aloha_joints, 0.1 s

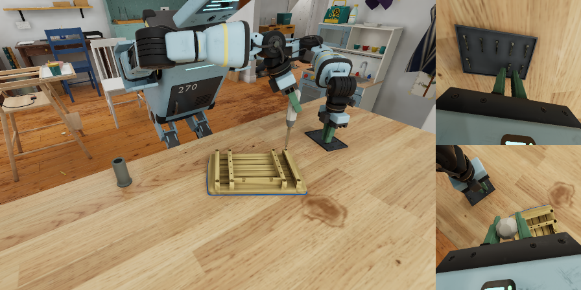R joints 144 8 -99 79 100 -60 21, 596 90 211, 31 39 -86, 78 -63 0, 30. L joints 131 39 -109 77 -81 77 -75, 617 288 32, 0 0 -100, 93 -36 0, 13. Torso joints 306. Base. Camera 1020 -490 506, -70 46 -55, 56 83 -1
[2.285, 0.681, -1.911, 1.344, -1.416, 1.346, -1.311, 0.12, 2.507, 0.140, -1.725, 1.380, 1.753, -1.048, 0.365, 0.27, 0.306, 0.000, 0.000, 0.000]

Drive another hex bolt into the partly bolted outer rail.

[2.285, 0.681, -1.911, 1.344, -1.416, 1.346, -1.311, 0.12, 2.505, 0.140, -1.726, 1.382, 1.748, -1.046, 0.369, 0.00, 0.306, 0.000, 0.000, 0.000]
